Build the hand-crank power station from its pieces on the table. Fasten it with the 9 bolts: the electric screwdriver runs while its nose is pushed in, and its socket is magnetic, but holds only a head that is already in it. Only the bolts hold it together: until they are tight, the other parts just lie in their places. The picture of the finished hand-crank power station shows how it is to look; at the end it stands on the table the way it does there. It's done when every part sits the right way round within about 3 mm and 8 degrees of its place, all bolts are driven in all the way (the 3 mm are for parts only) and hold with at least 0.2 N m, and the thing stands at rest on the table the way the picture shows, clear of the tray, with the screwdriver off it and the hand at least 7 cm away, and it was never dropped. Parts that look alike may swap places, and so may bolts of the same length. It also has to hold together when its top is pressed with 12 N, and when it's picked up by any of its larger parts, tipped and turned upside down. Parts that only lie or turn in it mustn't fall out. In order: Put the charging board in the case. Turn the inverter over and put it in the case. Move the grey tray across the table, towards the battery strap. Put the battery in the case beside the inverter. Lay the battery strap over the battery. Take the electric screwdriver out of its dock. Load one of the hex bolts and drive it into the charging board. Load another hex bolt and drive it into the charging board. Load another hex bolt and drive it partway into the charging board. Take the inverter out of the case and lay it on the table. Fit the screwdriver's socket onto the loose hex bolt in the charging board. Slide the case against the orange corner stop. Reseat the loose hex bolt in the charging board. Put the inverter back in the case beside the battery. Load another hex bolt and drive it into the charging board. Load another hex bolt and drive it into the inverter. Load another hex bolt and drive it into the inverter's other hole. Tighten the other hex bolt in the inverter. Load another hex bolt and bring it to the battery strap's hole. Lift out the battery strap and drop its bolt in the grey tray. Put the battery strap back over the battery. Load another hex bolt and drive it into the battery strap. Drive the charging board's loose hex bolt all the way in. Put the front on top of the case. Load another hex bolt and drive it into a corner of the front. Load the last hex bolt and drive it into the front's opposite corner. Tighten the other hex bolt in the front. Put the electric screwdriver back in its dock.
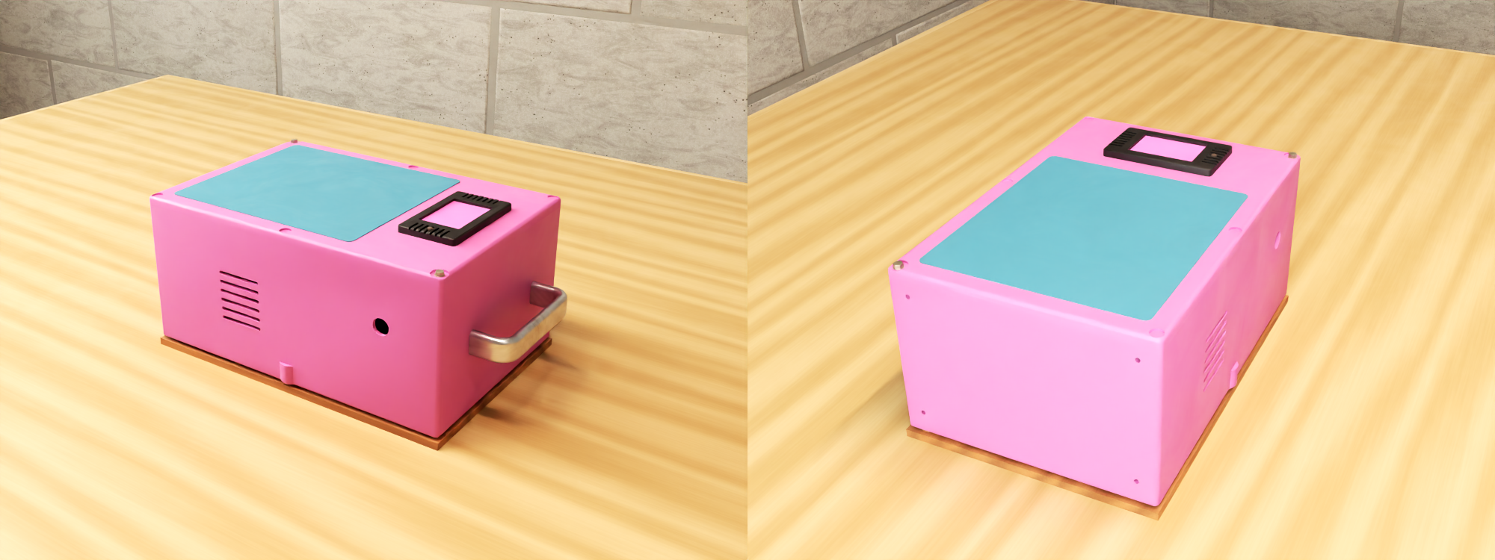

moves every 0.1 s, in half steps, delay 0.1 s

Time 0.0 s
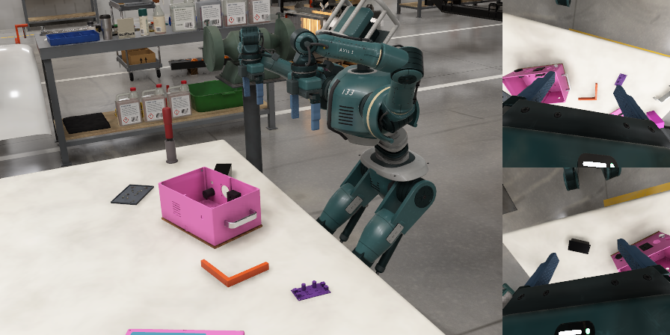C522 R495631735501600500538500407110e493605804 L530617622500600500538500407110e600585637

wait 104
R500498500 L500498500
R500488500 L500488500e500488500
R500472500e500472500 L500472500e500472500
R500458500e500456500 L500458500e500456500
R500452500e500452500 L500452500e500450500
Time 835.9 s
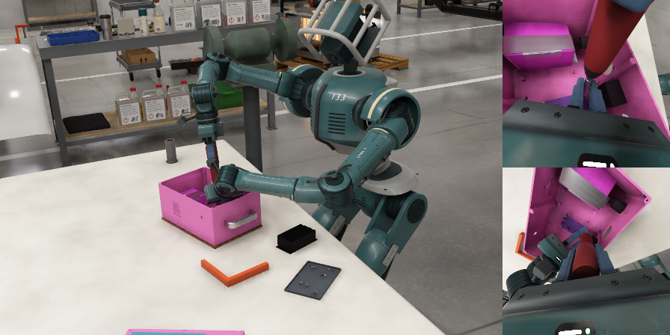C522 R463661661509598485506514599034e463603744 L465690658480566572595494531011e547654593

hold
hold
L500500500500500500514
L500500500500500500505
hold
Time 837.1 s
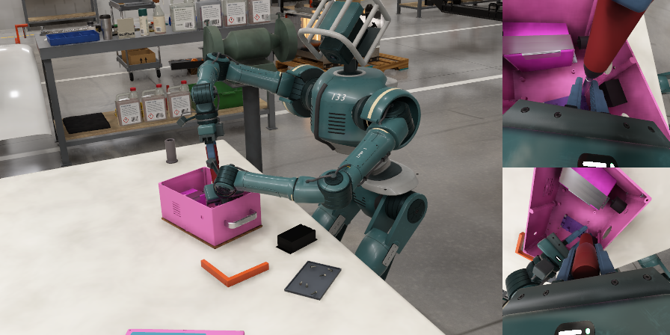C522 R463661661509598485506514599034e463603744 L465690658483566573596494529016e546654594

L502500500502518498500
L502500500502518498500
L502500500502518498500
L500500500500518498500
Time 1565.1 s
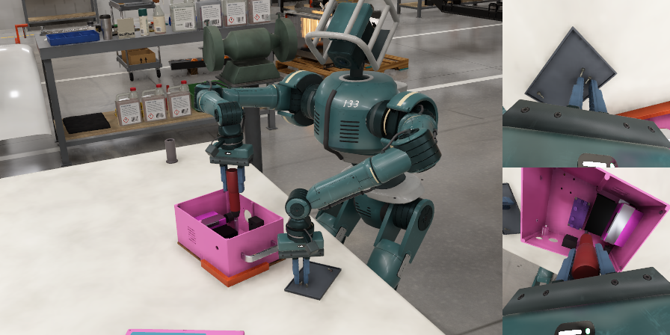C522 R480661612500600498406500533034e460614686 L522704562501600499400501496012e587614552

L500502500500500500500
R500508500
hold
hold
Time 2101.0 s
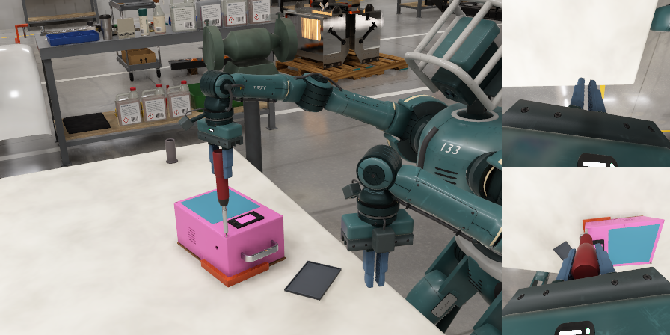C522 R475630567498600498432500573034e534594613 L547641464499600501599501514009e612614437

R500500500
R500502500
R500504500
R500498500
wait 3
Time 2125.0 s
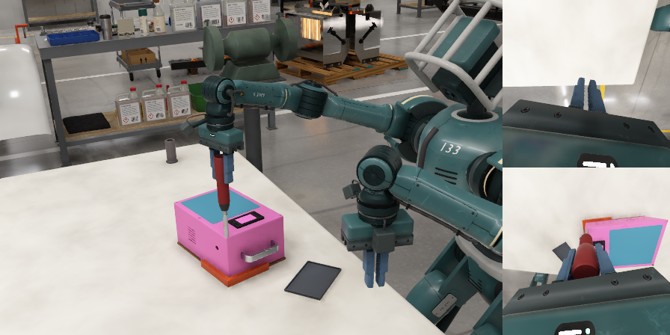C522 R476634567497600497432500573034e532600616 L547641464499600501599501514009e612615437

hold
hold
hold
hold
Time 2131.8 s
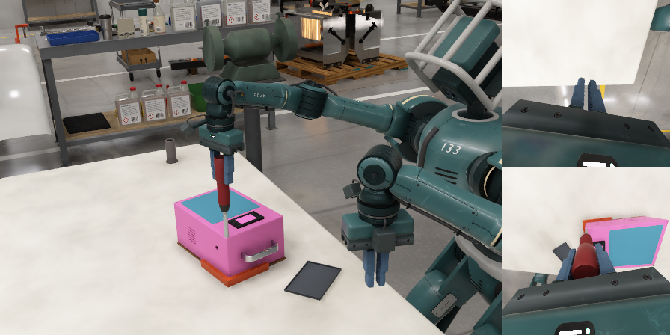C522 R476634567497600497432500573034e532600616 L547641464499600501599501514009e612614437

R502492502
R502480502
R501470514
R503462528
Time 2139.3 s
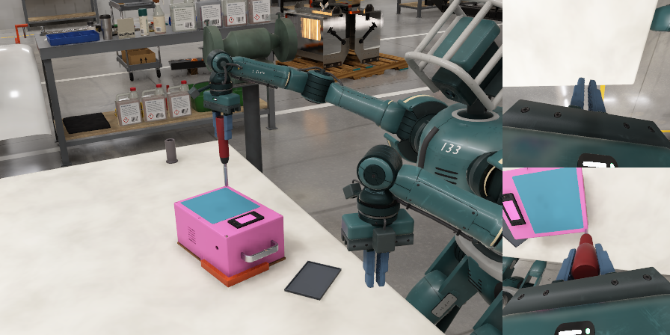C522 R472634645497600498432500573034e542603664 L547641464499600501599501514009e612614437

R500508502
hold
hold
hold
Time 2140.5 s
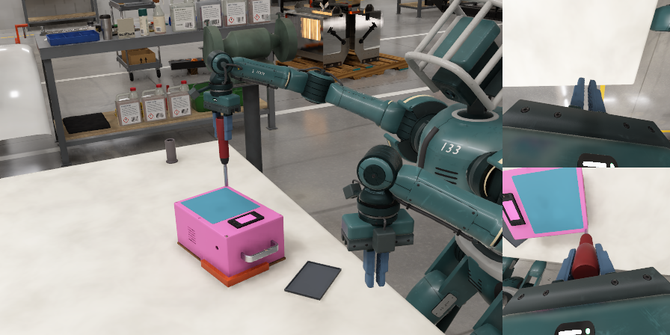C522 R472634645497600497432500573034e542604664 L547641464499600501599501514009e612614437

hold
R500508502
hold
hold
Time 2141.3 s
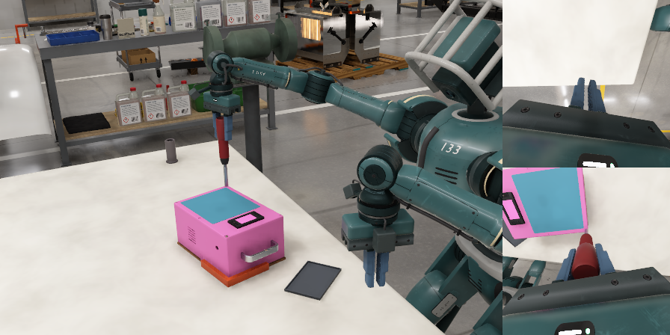C522 R472634645497600498432500573034e542604664 L547641464499600501599501514009e612614437

hold
hold
Re486542497
hold
R502510502
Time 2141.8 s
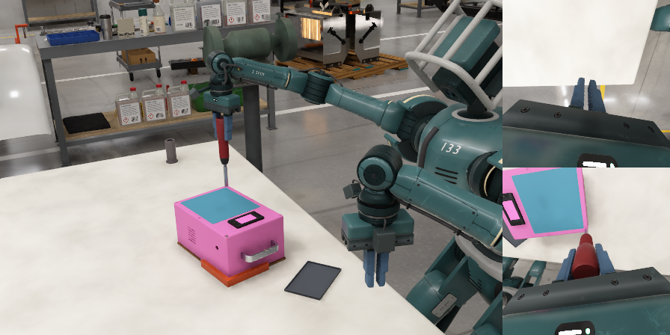C522 R472634645497600498432500573034e541606663 L547641464499600501599501514009e612614437

R502500502
R502494502
hold
hold
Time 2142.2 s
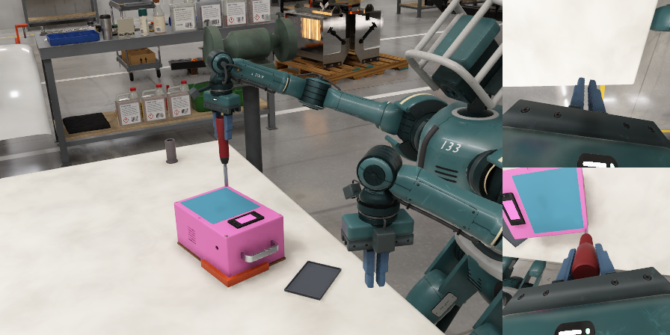C522 R472634645497600497432500573034e540608663 L547641464499600501599501514009e612614437

R502498500502500500500
hold
hold
hold
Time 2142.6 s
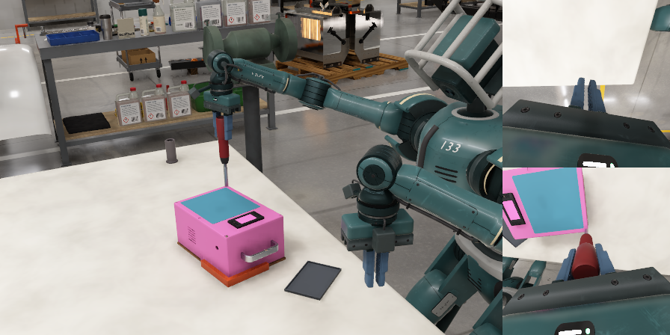C522 R472634645497600498432500573034e541608663 L547641464499600501599501514009e612614437

hold
hold
R502500500
R502504500
R502508502
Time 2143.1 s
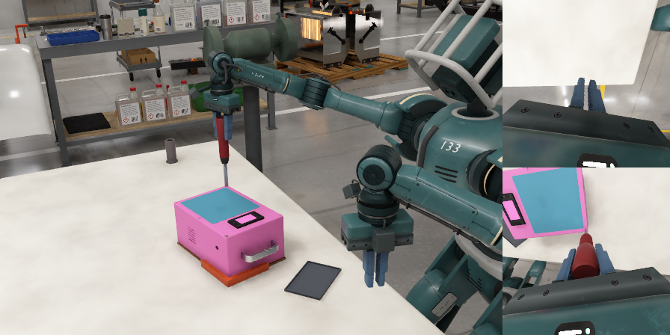C522 R472634645497600498432500573034e541608664 L547641464499600501599501514009e612614437

R500510502
hold
hold
hold
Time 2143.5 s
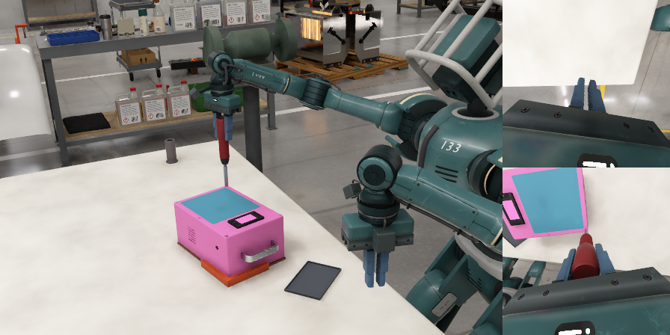C522 R472634645497600498431500573034e541609664 L547641464499600501599501514009e612614437

R500508502
R500508502500502498500
hold
hold
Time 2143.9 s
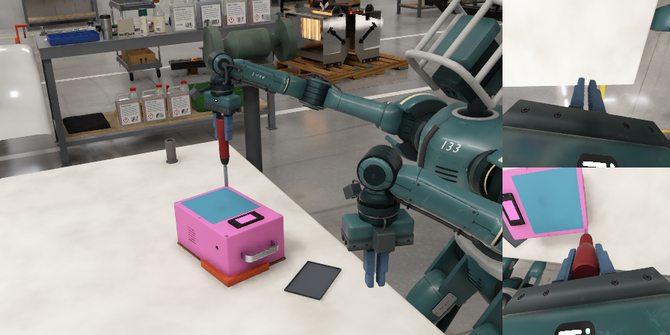C522 R472634645497600497432500574034e541609664 L547641464499600501599501514009e612614437

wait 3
R502510500
hold
R500508502
hold
hold
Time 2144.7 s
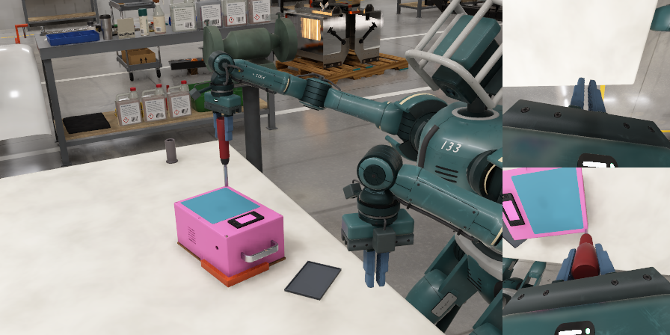C522 R473634645497600497432500574034e541609664 L547641464499600501599501514009e612614437

hold
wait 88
R500506500
R500500500
R500490500e502488498
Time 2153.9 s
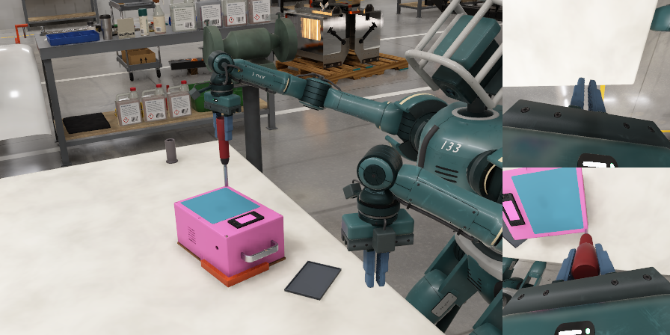C522 R472634645497600497432500574034e541609664 L547641464499600501599501514009e612614437

R502480502
R502466502500500500500e504468492
R502458500
R500464500
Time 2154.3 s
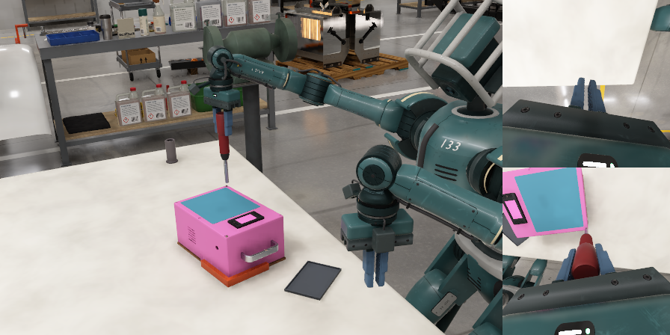C522 R473630645497600498432500574034e541605663 L547641464499600501599501514009e612613437

R502476500
R502488500e504488498
hold
hold
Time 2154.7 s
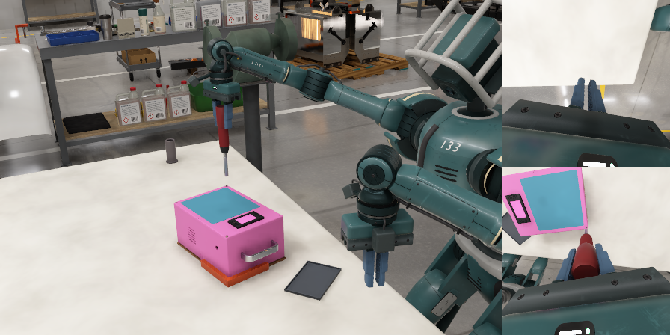C522 R473626645497600498432500574034e541601661 L547641464499600501599501514009e612613437

R500498500
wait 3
B500499500
B501497500
B501495499
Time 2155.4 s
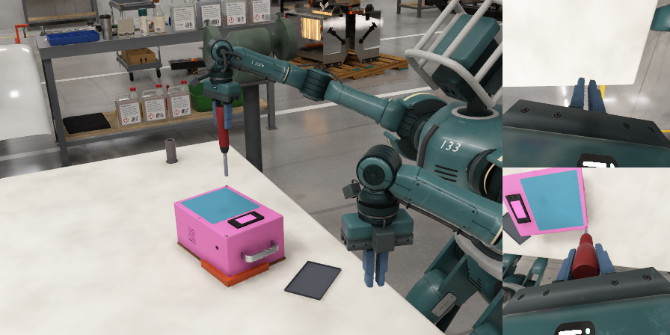C522 R473626645497600498432500574034e541601661 L547641464499600501599501514009e612613437

B501493499
B502491499
B503489499
B503487498
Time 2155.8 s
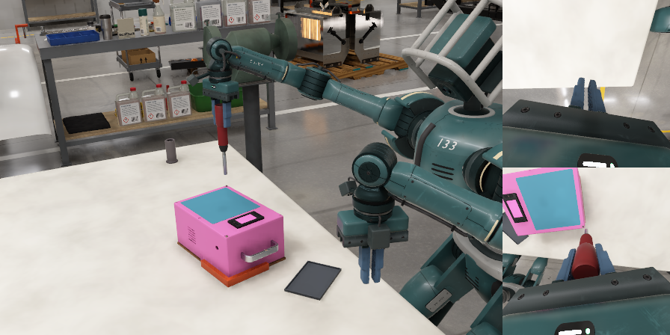C522 R472625649497600498433500574034e540601664 L545641467499600501599501513009e610613439

B503485498
B503483498
B504482498
B504480497
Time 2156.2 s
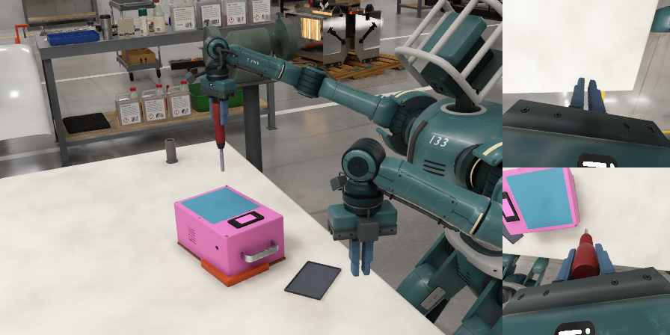C522 R469626656497600498433500574034e538601670 L542641474499600501599501513009e607613445

B505478497
B505476497
B506474497
B506473497
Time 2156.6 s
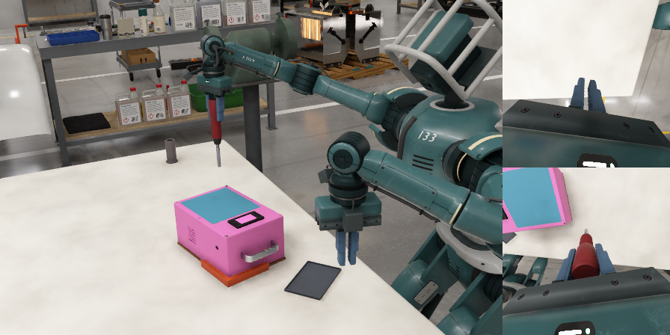C522 R466626666497600498434500575034e535601680 L537641483499600501599501512009e602613454

B506472497
B506470496
B506468496
B507467496
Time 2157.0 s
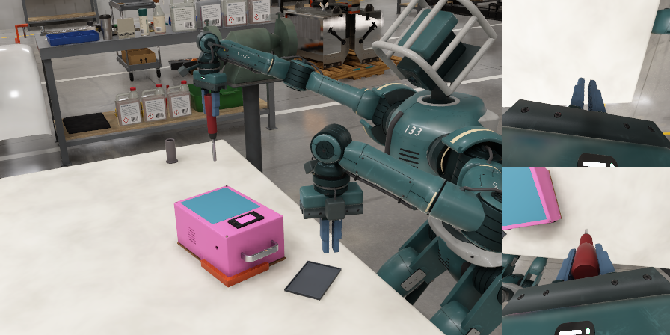C522 R462626679497600498434500575034e531601692 L530641496499600501599501511009e596613465

B507466496
B507465496
B508464495
B508463495
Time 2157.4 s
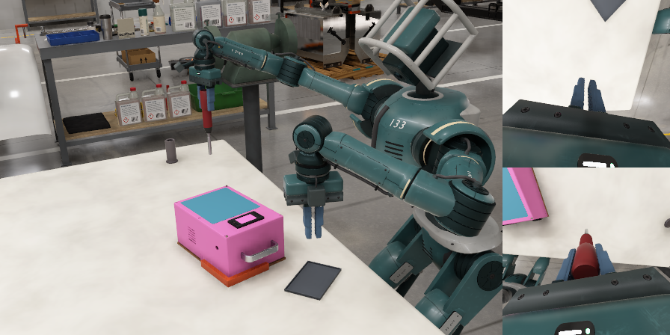C522 R457626695497600498435500576034e526601706 L524641511499600501600501510009e588613479

B508462495
B508461496
B508461495
B508460495
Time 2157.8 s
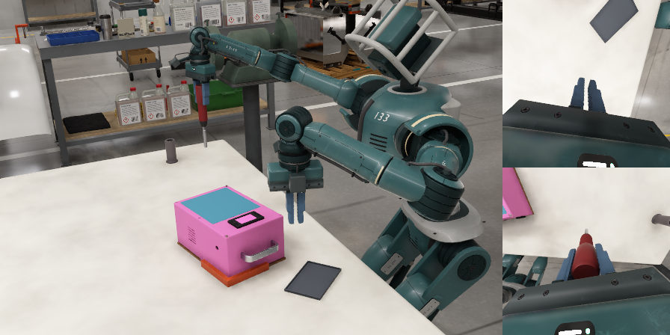C522 R451626712497600498436500577034e521601723 L516641527499600501600501508009e580613495

B509459495
B509459495
B509458495
B509458495
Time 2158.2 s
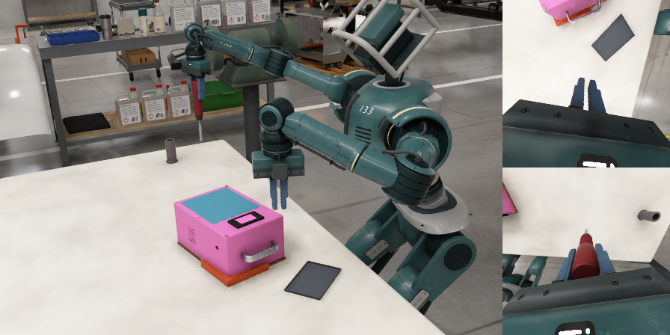C522 R446626731497600498438500578034e516601740 L507641545499600501600501507009e572613511

B509458495
B508458495
B508458495
B509458495
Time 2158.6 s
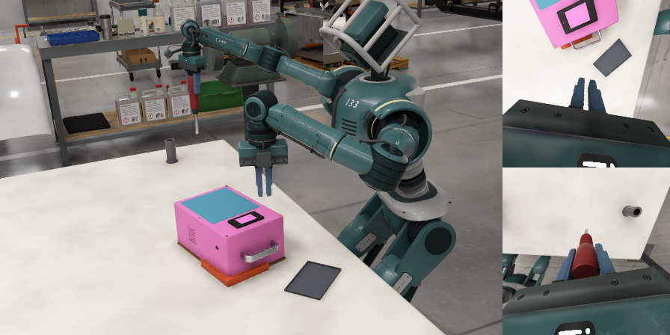C522 R441626750497600498439500579034e511601758 L500641563499600501600501505009e563613529

B509458494
B509459495
B508460495
B508460495
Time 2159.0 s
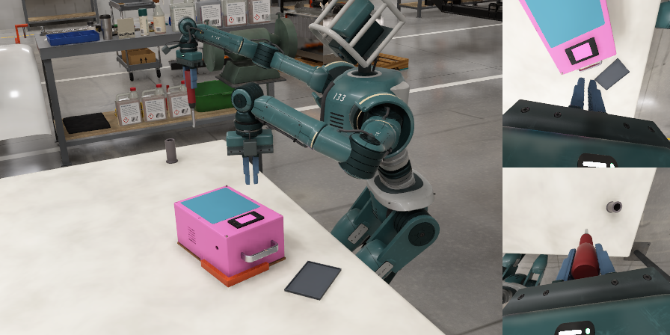C522 R436626770497600498440500580034e507601777 L492641582499600501600501504009e555614546

B508461495
B508461495
B508462495
B508463496
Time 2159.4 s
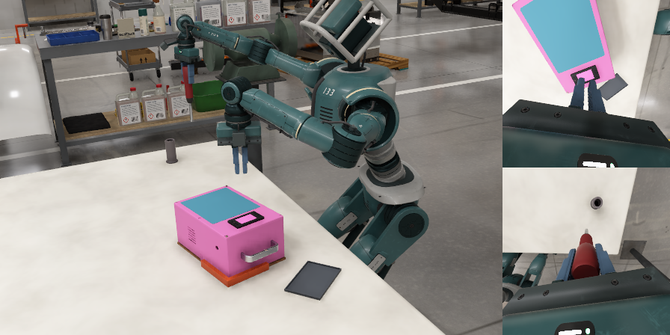C522 R432626788497600498441500581034e503601794 L485641599499600501600501502009e548613563

B508464496
B507465496
B507466495
B507467496
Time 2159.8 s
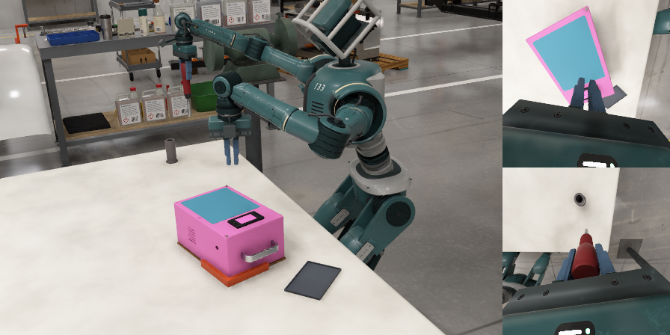C522 R429626805497600498442500582034e499601810 L479641615499600501600501501009e541613578

B507468496
B506470496
B506472496
B506473497
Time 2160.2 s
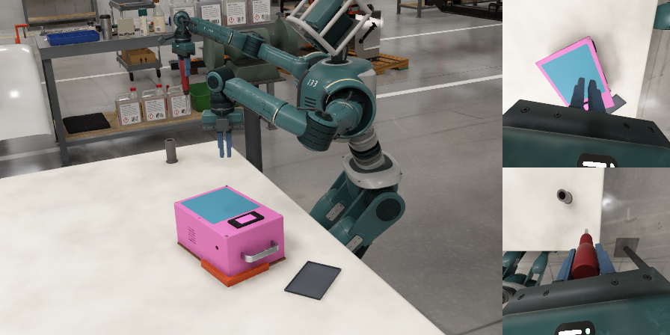C522 R426626820497600498443500582034e496601824 L474641630499600501600501500009e535613592

B506475497
B505476497
B504478497
B504480498
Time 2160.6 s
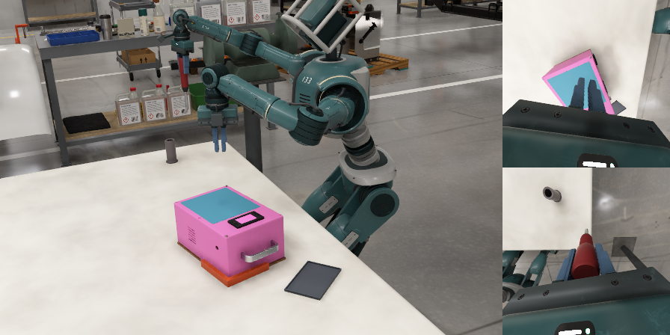C522 R423626831497600498444500583034e494601836 L470641641499600501600501499009e531613603

B504482498
B504483498
B503485498
B503487498
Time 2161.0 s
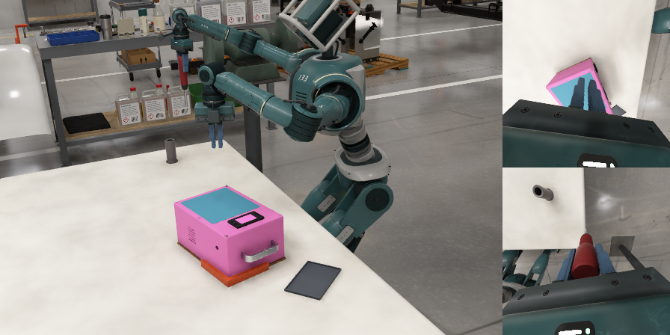C522 R422626839497600498444500583034e492601844 L467641649499600501600501498009e528613611

B502489499
B502491499
B501493499
B501495499
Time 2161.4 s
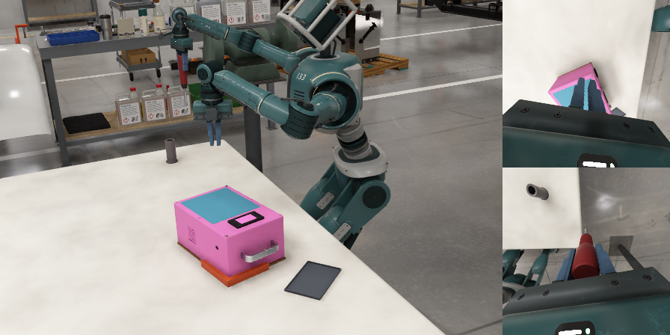C522 R421626844497600498445500583034e491601849 L466641653499600501600501498009e526613616

hold
hold
hold
hold
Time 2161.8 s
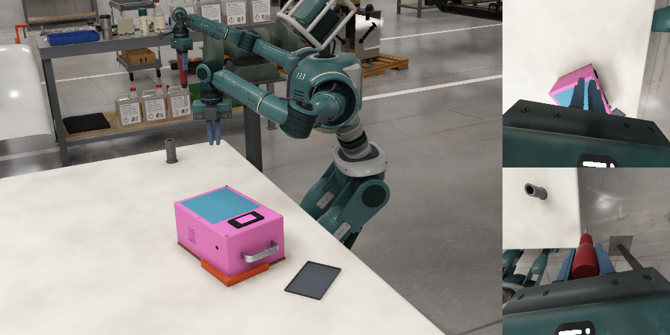C522 R421626845497600498445500583034e491601850 L465641654499600501600501498009e525613617

hold
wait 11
R500498492500498500500
R499498478500496500500
R494500456500492500500e496492490
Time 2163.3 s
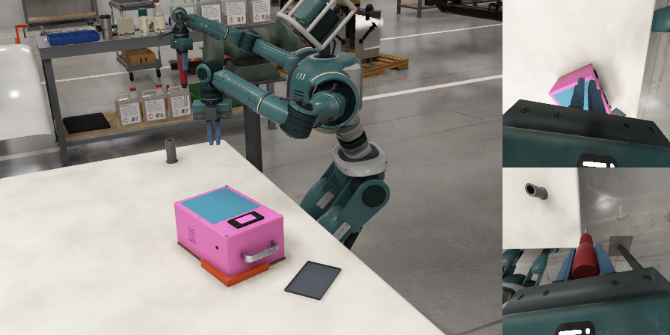C522 R421626844497600498444500583034e491601850 L465641654499600501600501498009e525613617

R490504436500490500500
R487510421500486500500
R483518411500484500500
R481520405500484500500
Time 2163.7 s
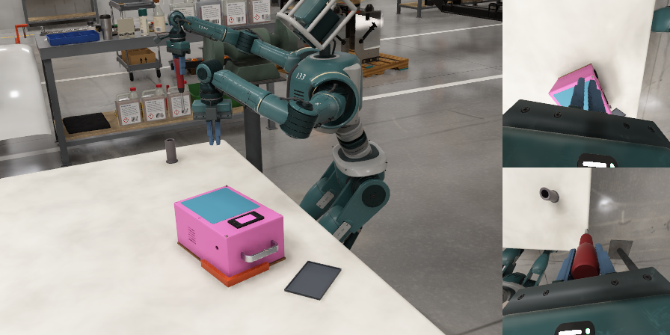C522 R419628830497600498437500578034e489600847 L465641654499600501600501498009e525613617

R482522401500484500500
R484524401500482500500
R486526401500482500500
R489524410500484500500
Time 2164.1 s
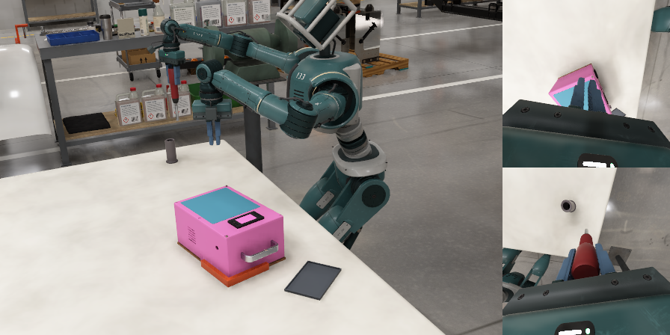C522 R415633809498600498428500569034e483602839 L465641654499600501600501498009e525613617

R489520416498486500500
R490514436498490500500
R494510456500492500500
R497504478
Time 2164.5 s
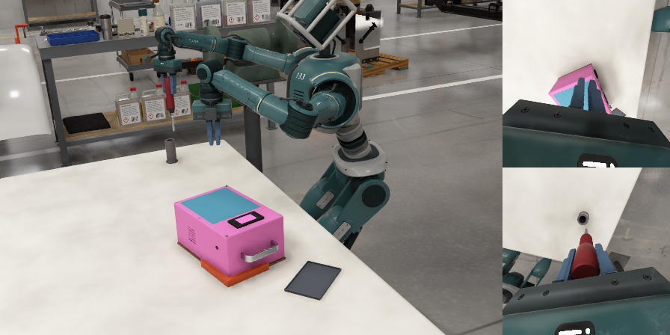C522 R413637793498600497422500562034e478603829 L465641654499600501600501498009e525613617

hold
hold
hold
hold
hold
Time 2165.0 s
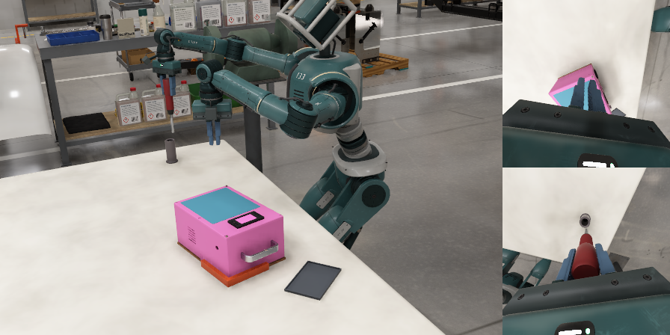C522 R412638792498600497421500562034e477604827 L465641654499600501600501498009e525613617

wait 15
R498500496
R494502492
R491510486500500502500
R489520482
R489532482
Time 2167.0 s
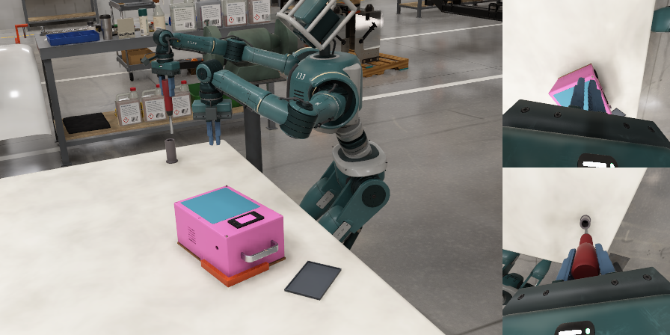C522 R411639790498600497421500562034e476604826 L465641654499600501600501498009e525613617

R491544486498500500500
R496554494
R500560500
R502560502e501522516
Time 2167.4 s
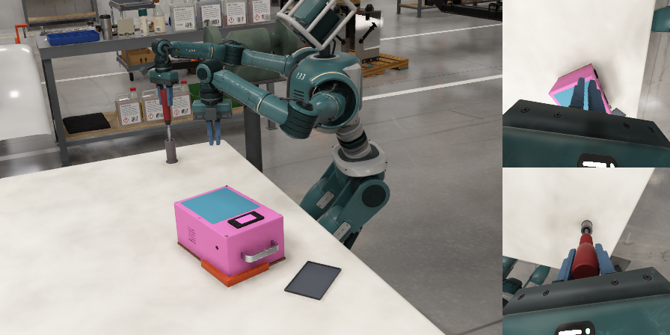C522 R409648787498600497421500562034e475609825 L465641654499600501600501498009e525613617

R500554500
R500542498
R500532500
R500522500
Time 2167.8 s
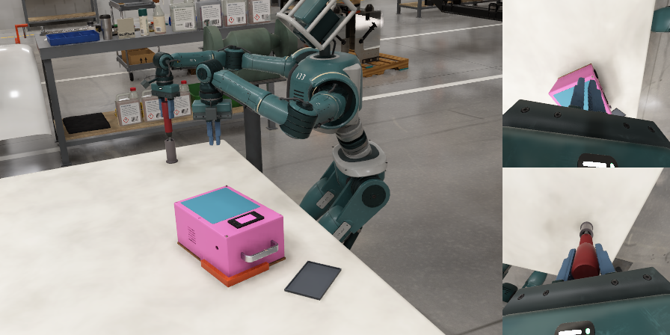C522 R409660787498600497421500562034e475613827 L465641654499600501600501498009e525614617

R498512500
R498504500
R500500500
hold
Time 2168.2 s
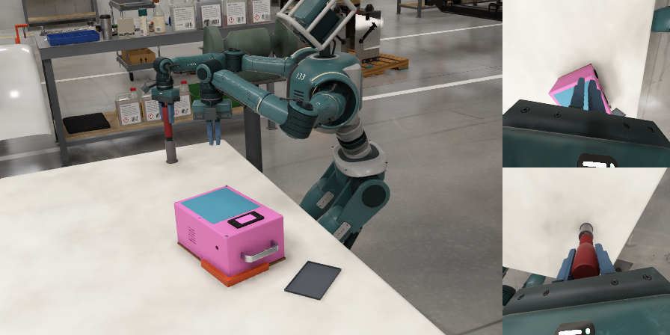C522 R409664787498600497421500562034e475615827 L465641654499600501600501498009e525614617

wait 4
R500500500
R500502500
R500504500
R500504500
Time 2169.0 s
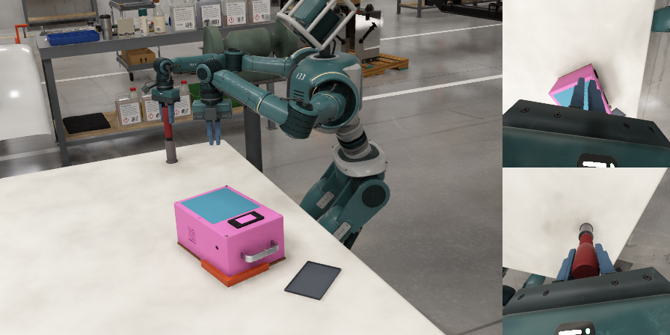C522 R409664787498600497421500562034e475615827 L465641654499600501600501498009e525614617

R500504500
R498506500
R498496500
hold
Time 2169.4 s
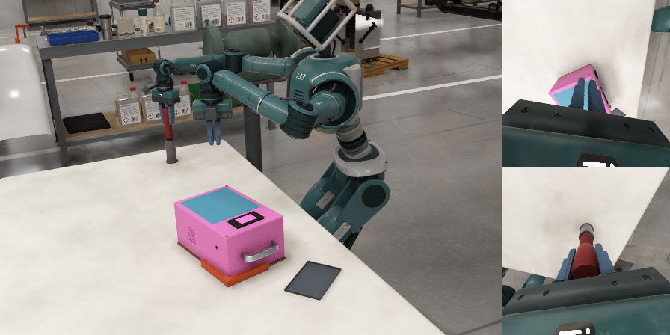C522 R409665787498600496421501562034e475616827 L465641654499600501600501498009e525614617

hold
hold
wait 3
R500498500
hold
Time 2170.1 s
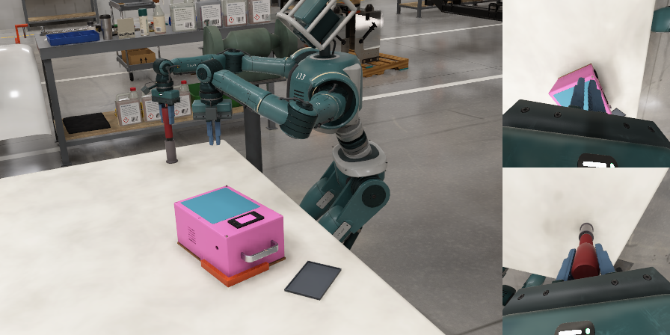C522 R409665787498600497421501562034e475616827 L465641654499600501600501498009e525614617

R498500500500500502522
hold
hold
hold
